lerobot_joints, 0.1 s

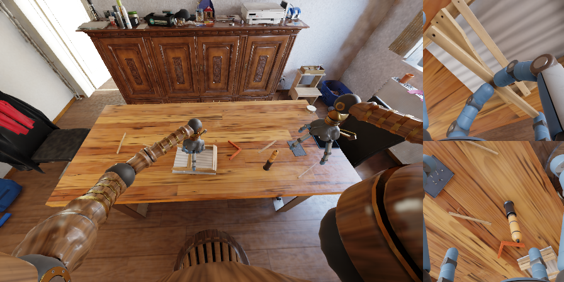R joints 91 88 -104 104 84 -77 -76, 517 -632 317, 0 0 -100, 0 100 0, 195, tips 0 -110 179, 109 0 179, 0 109 179, -109 0 179. L joints 20 48 -79 78 40 -94 142, 694 32 118, 4 13 -99, -2 -99 -13, 8, tips 0 14 162, 121 0 174, 0 -13 162, -121 0 174. Torso joints 510. Base. Camera 111 -15 987, 61 -9 -79, -14 -99 0
{"right_j1.pos": 90.8, "right_j2.pos": 87.7, "right_j3.pos": -103.9, "right_j4.pos": 104.1, "right_j5.pos": 84.1, "right_j6.pos": -77.1, "right_j7.pos": -75.7, "right_grip.pos": 100, "right_thumb_x.pos": 0.0, "right_thumb_y.pos": -109.6, "right_thumb_z.pos": 178.9, "right_index_x.pos": 109.4, "right_index_y.pos": -0.1, "right_index_z.pos": 179.0, "right_middle_x.pos": 0.0, "right_middle_y.pos": 109.4, "right_middle_z.pos": 179.0, "right_ring_x.pos": -109.4, "right_ring_y.pos": -0.1, "right_ring_z.pos": 179.0, "left_j1.pos": 19.5, "left_j2.pos": 47.5, "left_j3.pos": -78.9, "left_j4.pos": 77.7, "left_j5.pos": 39.9, "left_j6.pos": -93.8, "left_j7.pos": 142.3, "left_grip.pos": 4, "left_thumb_x.pos": 0.0, "left_thumb_y.pos": 14.0, "left_thumb_z.pos": 161.9, "left_index_x.pos": 121.1, "left_index_y.pos": 0.0, "left_index_z.pos": 174.3, "left_middle_x.pos": 0.0, "left_middle_y.pos": -13.3, "left_middle_z.pos": 162.1, "left_ring_x.pos": -121.5, "left_ring_y.pos": 0.0, "left_ring_z.pos": 174.4, "t1.pos": 509.8, "forward.pos": 0.0, "left.pos": 0.0, "turn_left.pos": 0.0}

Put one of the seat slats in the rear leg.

{"right_j1.pos": 91.0, "right_j2.pos": 87.7, "right_j3.pos": -103.7, "right_j4.pos": 104.3, "right_j5.pos": 84.2, "right_j6.pos": -77.0, "right_j7.pos": -75.7, "right_grip.pos": 100, "right_thumb_x.pos": 0.0, "right_thumb_y.pos": -109.6, "right_thumb_z.pos": 178.9, "right_index_x.pos": 109.3, "right_index_y.pos": -0.1, "right_index_z.pos": 179.0, "right_middle_x.pos": 0.0, "right_middle_y.pos": 109.3, "right_middle_z.pos": 179.0, "right_ring_x.pos": -109.3, "right_ring_y.pos": -0.1, "right_ring_z.pos": 179.0, "left_j1.pos": 14.0, "left_j2.pos": 49.1, "left_j3.pos": -78.4, "left_j4.pos": 73.1, "left_j5.pos": 40.9, "left_j6.pos": -91.5, "left_j7.pos": 138.3, "left_grip.pos": 0, "left_thumb_x.pos": 0.0, "left_thumb_y.pos": 12.3, "left_thumb_z.pos": 160.6, "left_index_x.pos": 121.2, "left_index_y.pos": 0.0, "left_index_z.pos": 174.3, "left_middle_x.pos": 0.0, "left_middle_y.pos": -9.9, "left_middle_z.pos": 159.3, "left_ring_x.pos": -120.7, "left_ring_y.pos": 0.0, "left_ring_z.pos": 174.8, "t1.pos": 508.6, "forward.pos": 0.0, "left.pos": 0.0, "turn_left.pos": 0.0}
